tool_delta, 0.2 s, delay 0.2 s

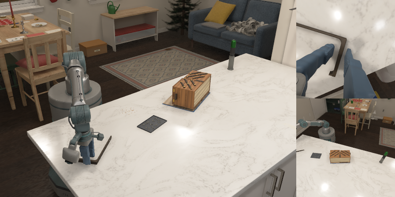R -283 892 1083, 0 100 3, -22 3 -98, 32. Base. Camera 1674, -1 47 88, 100 1 0

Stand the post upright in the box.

R500469507500500500500
